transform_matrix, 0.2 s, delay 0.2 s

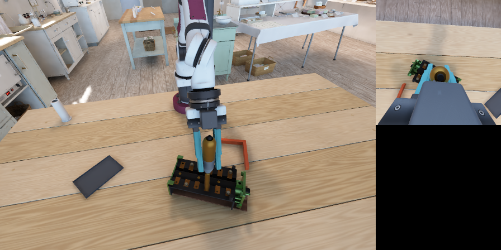R 536 -42 203, 45 -2 -89, -4 -100 0, 29. Camera 762 -117 539, -74 10 -66, 17 98 -4
matrix: 0.890 -0.044 0.454 0.536 -0.039 -0.999 -0.019 -0.042 0.455 -0.001 -0.891 0.203; gripper: 0.029

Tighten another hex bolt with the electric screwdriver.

matrix: 0.889 -0.052 0.454 0.536 -0.047 -0.999 -0.023 -0.042 0.455 -0.001 -0.891 0.202; gripper: 0.000
